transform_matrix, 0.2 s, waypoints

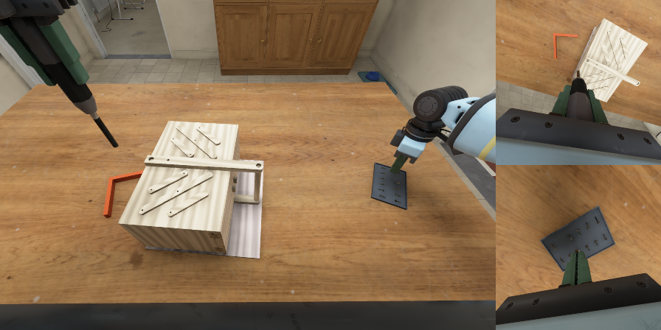R 559 -439 64, -11 -3 -99, -75 65 7, 2. L 469 254 402, -1 0 -100, 10 -99 0, 29. Base. Camera 188 0 549, 62 0 -78, -1 -100 0
right matrix: -0.648 -0.753 -0.114 0.559 -0.756 0.654 -0.028 -0.439 0.095 0.068 -0.993 0.064; gripper: 0.002
left matrix: 0.995 0.104 -0.006 0.469 0.104 -0.995 0.002 0.254 -0.005 -0.003 -1.000 0.402; gripper: 0.029
base: 0.000 0.000 0.000

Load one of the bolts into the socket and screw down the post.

right matrix: -0.722 -0.659 -0.213 0.549 -0.667 0.744 -0.041 -0.412 0.186 0.112 -0.976 0.072; gripper: 0.000
left matrix: 0.995 0.104 -0.005 0.469 0.104 -0.995 0.002 0.254 -0.005 -0.002 -1.000 0.403; gripper: 0.000
